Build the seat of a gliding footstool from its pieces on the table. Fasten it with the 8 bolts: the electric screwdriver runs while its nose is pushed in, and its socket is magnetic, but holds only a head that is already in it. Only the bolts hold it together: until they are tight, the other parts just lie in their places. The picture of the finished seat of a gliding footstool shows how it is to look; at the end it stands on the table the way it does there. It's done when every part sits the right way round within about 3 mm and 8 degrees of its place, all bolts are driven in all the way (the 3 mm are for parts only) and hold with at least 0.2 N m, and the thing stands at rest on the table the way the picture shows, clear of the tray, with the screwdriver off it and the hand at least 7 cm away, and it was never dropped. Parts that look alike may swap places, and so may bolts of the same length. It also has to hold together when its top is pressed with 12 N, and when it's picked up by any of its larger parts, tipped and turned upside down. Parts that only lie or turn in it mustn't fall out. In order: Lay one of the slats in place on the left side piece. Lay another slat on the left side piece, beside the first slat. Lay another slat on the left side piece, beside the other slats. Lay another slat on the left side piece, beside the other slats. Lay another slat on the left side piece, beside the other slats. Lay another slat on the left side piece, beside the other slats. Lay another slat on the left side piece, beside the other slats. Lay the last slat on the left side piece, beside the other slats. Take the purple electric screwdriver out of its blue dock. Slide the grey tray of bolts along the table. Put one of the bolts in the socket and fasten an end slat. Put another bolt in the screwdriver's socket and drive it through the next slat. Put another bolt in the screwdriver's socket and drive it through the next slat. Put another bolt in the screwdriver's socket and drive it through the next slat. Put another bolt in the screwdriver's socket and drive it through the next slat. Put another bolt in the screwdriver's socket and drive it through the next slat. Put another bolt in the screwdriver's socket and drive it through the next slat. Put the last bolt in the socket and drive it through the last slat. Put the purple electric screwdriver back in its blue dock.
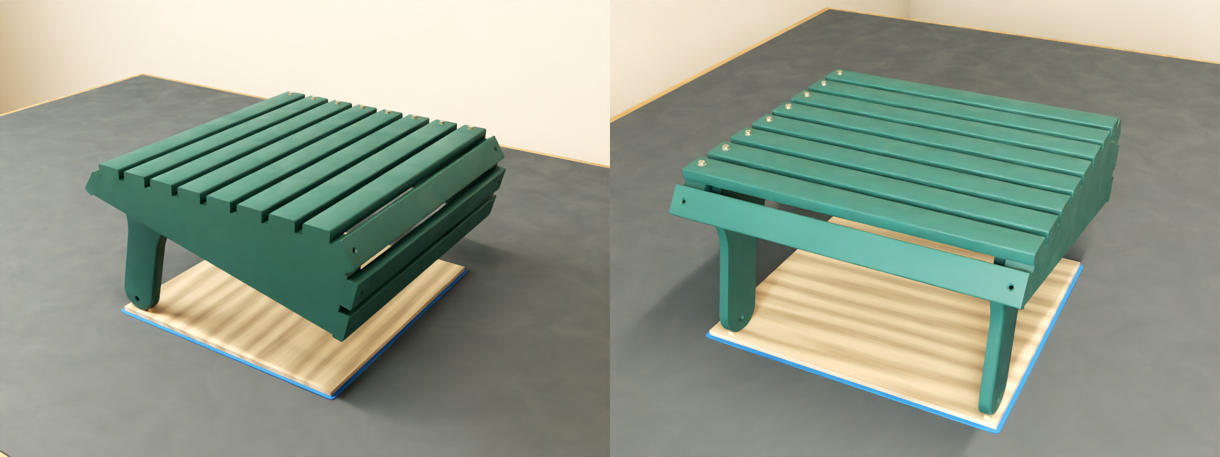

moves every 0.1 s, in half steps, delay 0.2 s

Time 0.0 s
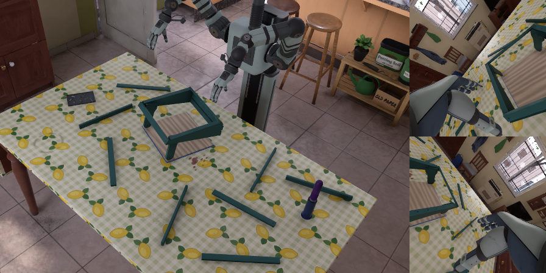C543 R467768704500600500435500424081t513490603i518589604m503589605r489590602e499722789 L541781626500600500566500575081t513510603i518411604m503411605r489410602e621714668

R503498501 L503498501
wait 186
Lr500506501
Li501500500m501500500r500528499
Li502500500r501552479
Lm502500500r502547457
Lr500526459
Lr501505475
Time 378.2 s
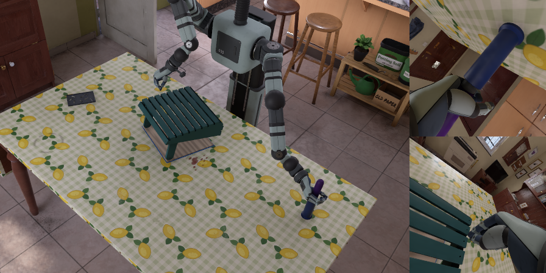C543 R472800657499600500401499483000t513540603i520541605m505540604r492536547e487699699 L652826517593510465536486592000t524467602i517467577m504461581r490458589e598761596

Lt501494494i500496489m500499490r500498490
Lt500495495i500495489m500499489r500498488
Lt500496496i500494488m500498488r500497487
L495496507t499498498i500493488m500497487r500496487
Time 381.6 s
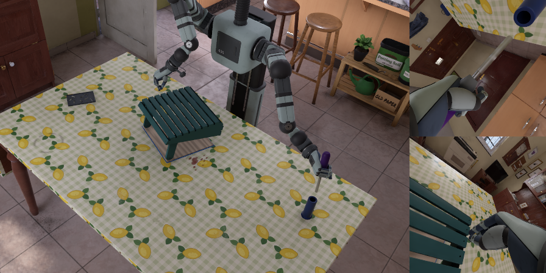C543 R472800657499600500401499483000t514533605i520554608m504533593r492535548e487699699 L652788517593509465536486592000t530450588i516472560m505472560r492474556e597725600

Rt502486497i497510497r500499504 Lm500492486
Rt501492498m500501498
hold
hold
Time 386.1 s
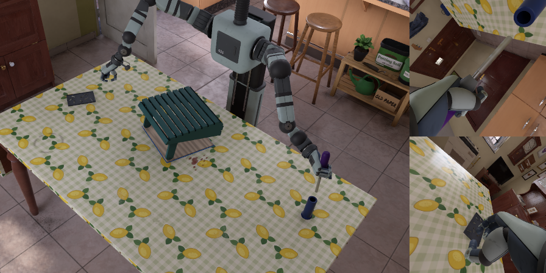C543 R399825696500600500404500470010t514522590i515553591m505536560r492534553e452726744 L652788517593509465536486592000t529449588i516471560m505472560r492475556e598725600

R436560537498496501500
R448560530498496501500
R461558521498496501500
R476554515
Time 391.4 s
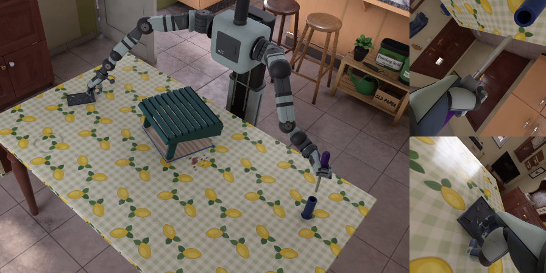C543 R377856707501600500406501466009t514524590i515554591m505536562r492534555e448759734 L652787517593509465536486592000t530449588i516471560m505472560r493475556e598725600

R501504502
R502504504
R502506504 Li501490488
R501506502
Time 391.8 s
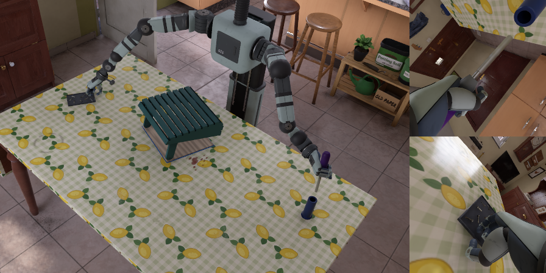C543 R376857707500600501406500467009t514524590i515554591m505536562r492534555e448760734 L652787517593509465536486592000t530449588i516471560m505472560r493475556e598725600

hold
hold
hold
hold
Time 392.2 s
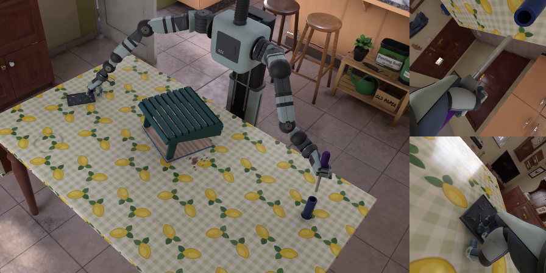C543 R376859707500600501406500467009t514524590i515554591m505536562r492534555e448762733 L652787517593509465536486592000t530449588i516471560m505472560r493475556e598725600

Lr499490486
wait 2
R502500504
R506500506498498501500
R507502510
R511502512500498500500
R515504515499496498500i499501500
R519504519
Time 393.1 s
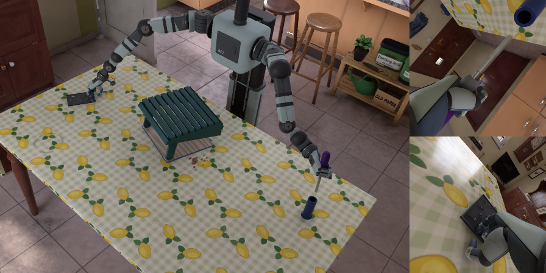C543 R377859708500600500406500466009t514524590i515554591m505536562r492534555e448761734 L652788517593509465536486592000t530449588i516471560m505472560r492475556e598725600

R525506525502496499500
R530506534502494499500i500495499
R536508542504494498500i501491498
R543510545503494496500i502487498
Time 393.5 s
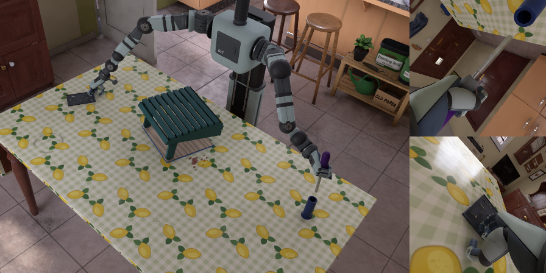C543 R379858709499600499407499463012t514524590i513562593m505536562r492534555e448759737 L652788517593509465536486592000t530449588i516471560m505472560r492475556e598725600

R546512548503494496500i502482496
R545510546503494496500i502483496
R545508546503494496500i502485496
R543506543501494497500i502487496
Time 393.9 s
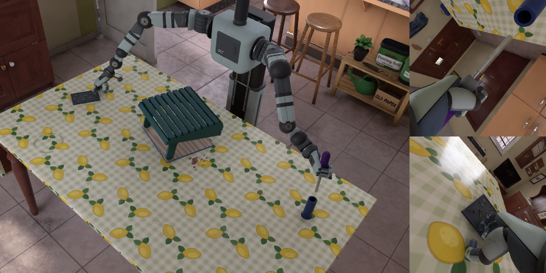C543 R385858715499600499409498459012t514524590i514561593m505536562r492534555e448754744 L653788517593509465536486592000t530449588i516471560m505472560r492475556e598725600

R542506543501494497500
R541506542501494497500
R541504542502494499500
R541504542502494499500i501495497
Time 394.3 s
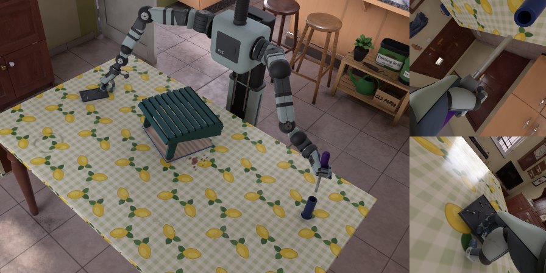C543 R393859722499600499411499455007t514524590i515552591m505536562r492534555e448751751 L652788517593509465536486592000t530449588i516471560m505472560r492475556e598725600

R541504542501494497500i501495498
R541504542i500496498
R542504541502496499500i500497499
R542506541502494499500i500497499
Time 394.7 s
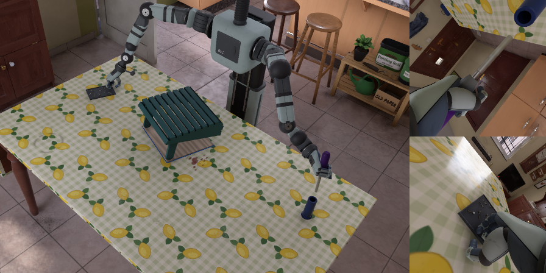C543 R400859729500600499413500451007t514524590i515551591m505536562r492534555e450749757 L652787517593509465536486592000t530449588i516471560m505472560r492475556e598725600

R543506543i500497499
R543506545501496497500i500497499
R543506545502496499500 Li501490489m500492487
R543506545502496499500
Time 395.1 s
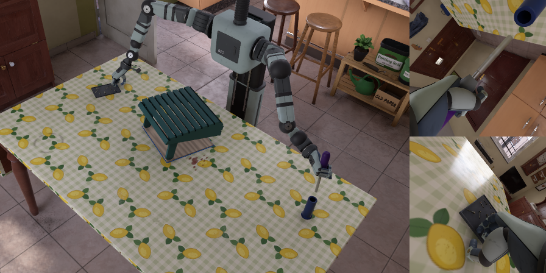C543 R407859735500600499415499448008t514524590i515554591m505536562r492534555e451747763 L652788517593509465536486592000t530449588i516471560m505472560r492475556e598725600

R544506544
R544506544501498497500
R543506543501496497500
R543506543i501493498
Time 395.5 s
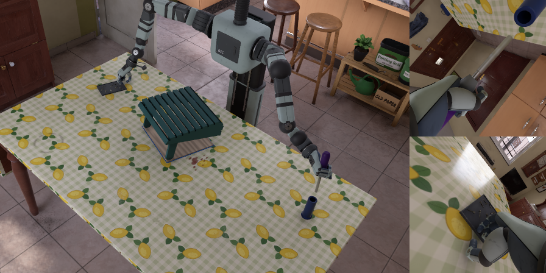C543 R414858742499600499416499446009t514524590i514556592m505536562r492534555e453745767 L652788517593509465536486592000t530449588i516471560m505472560r492475556e598725600

R543506545502496499500
R543506545
R543506545
R543506543503498496500i501492498
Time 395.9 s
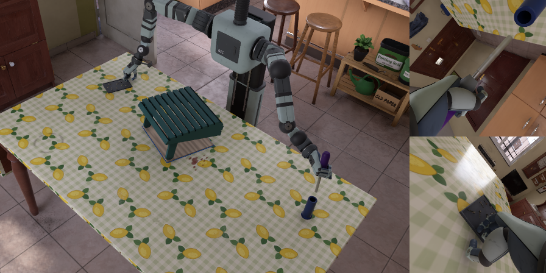C543 R421858749499600499417499444009t514524590i514556592m505536562r492534555e454745770 L652788517593509465536486592000t530449588i516471560m505472560r492475556e598725600

R543506543
R543506543502496499500 Lm499491487
R544506544
R544506544
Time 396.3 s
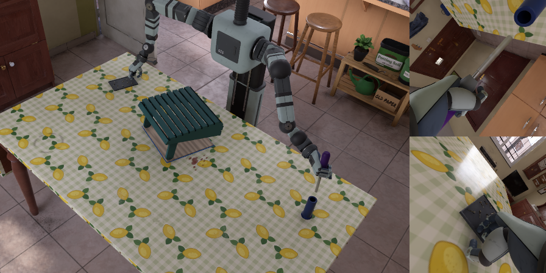C543 R428858755500600499418499442009t514524590i514556592m505536562r492534555e455745771 L652788517593509465536486592000t530449588i516471560m505472560r492475556e598725600

R544506544501498497500 Li501490488
R543506543
R543506543
R544506544504498498500
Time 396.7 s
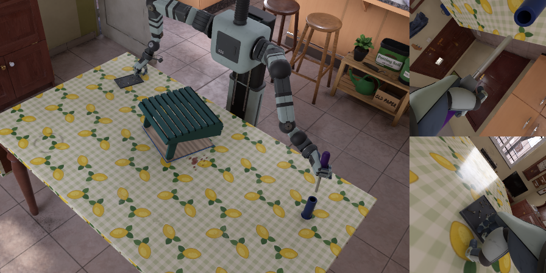C543 R435858762499600499419499441009t514524590i514555592m505536562r492534555e456747774 L652788517593509465536486592000t530449588i516471560m504472560r492475556e598725600

R543506543
R539506538i501492497
R532506535 Lm500491487
R527504529501498497500
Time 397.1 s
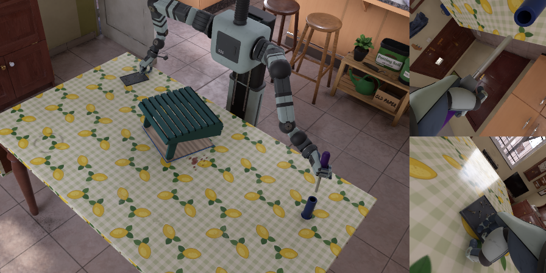C543 R442858768499600499420499440009t514524590i514555592m505536562r492534555e457749777 L652788517593509465536486592000t530449588i516471560m504472560r492475556e598726600

R521504523i501493498
R516504517 Li500490488
hold
hold
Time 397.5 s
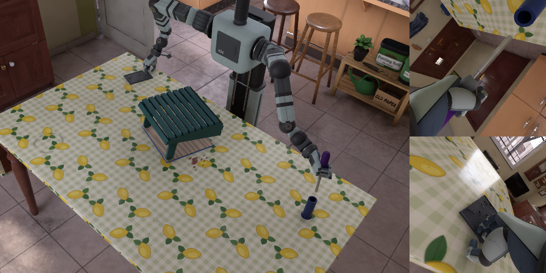C543 R446859772500600499421499439008t514524590i515554591m505536562r492534555e459750779 L652787517593509465536486592000t530449588i516471560m504472560r492475556e598726600

hold
Ri501494498e481522469
Li501490488e500500500
Re491514484 Lr500490487
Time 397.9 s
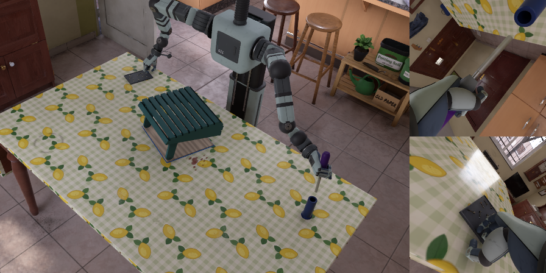C543 R447859772500600499421499439008t514524590i515554591m505536562r492534555e459750779 L652788517593509465536486592000t530449588i516471560m504472560r492475556e597726600

R507504510i501494499
R507504508
R506502506
R503500505
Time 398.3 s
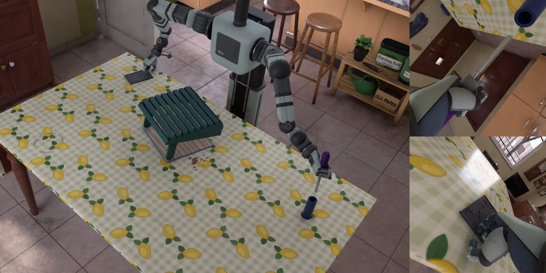C543 R447859773500600499421499439008t514524590i515554591m505536562r492534555e456753775 L652788517593509465536486592000t530449588i516471560m504472560r493474556e598726600

R503494505
R503488505 Lm500491487
R505482504
R503476501i500499499 Lr499491486
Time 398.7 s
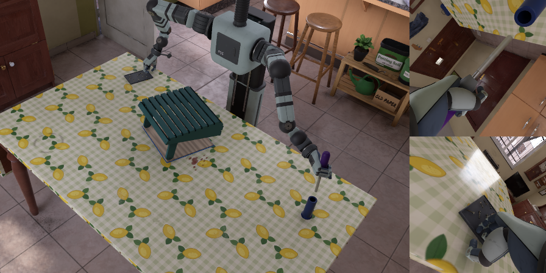C543 R447858773500600499421500439008t514524590i515554592m505536562r492534555e456752774 L652787517593509464537486592000t530449588i516471560m504472560r493474556e597726600

R501474502i499504501
R500480500i499505501e497486490
R501490502
hold
